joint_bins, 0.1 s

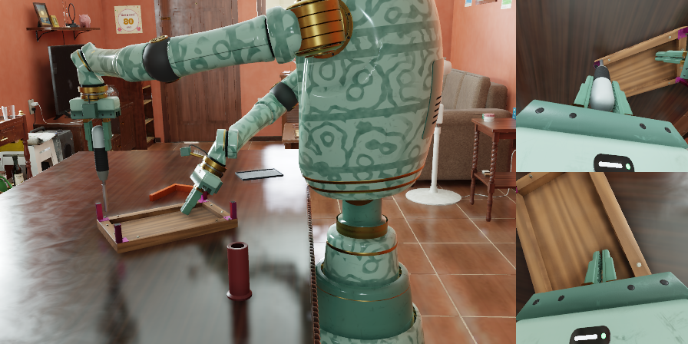R joints 57 12 -96 84 37 -57 -110, 462 63 26, 45 38 -81, 63 -77 -1, 4. L joints 84 13 -73 40 107 -108 -12, 633 179 216, 1 -2 -100, -95 -30 0, 32. Torso joints 369. Base. Camera -227 1250 483, 36 -90 -26, -93 -37 -3

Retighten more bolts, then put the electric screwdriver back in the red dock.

128 128 128 128 128 128 128 16 128 128 128 128 128 128 128 52 128 128 128 128
